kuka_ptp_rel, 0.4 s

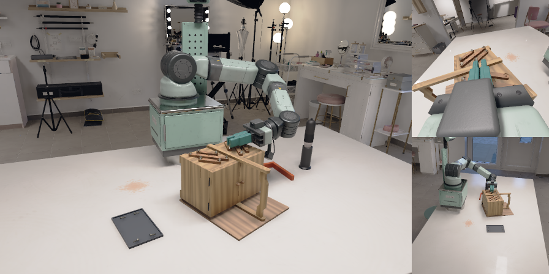R joints -91 94 -67 109 10 63 108, 346 41 191, 10 -99 -12, -100 -10 1, 6. Camera 1160 -374 549, -87 35 -35, 37 93 2

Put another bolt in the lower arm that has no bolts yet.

PTP_REL {A1 -0.05, A2 -0.17, A3 -0.16, A4 0.16, A5 -0.12, A6 -0.03, A7 -0.13}
GRIP(0.4)
